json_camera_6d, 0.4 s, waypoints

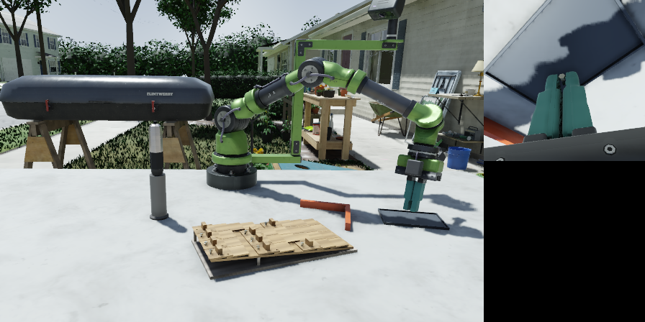R 423 112 894, -16 98 9, 72 18 -68, 6. Camera 359, 1 -97 -24
{"arm": {"position": [0.423, 0.112, 0.894], "rotation": [0.680, 0.044, 0.731, 0.716, 0.175, -0.676], "gripper": 0.006}}

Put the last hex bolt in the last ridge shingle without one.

{"arm": {"position": [0.433, 0.114, 0.887], "rotation": [0.237, -0.020, 0.971, 0.969, 0.071, -0.235], "gripper": 0.007}}
